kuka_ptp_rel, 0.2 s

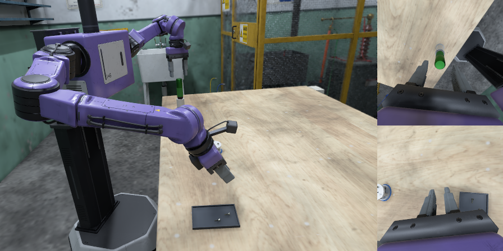R joints 75 66 92 82 89 55 -34, 620 -365 72, 43 36 -83, 47 -87 -13, 23. L joints 137 69 60 139 -36 -106 -134, 334 213 227, 0 0 -100, -80 -60 0, 58. Torso joints 701. Camera 683 -969 469, -24 89 -38, 97 24 -5

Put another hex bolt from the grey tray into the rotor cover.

R: PTP_REL {A1 3.50, A2 -6.13, A3 -4.12, A4 -10.82, A5 -5.50, A6 8.74, A7 0.83}
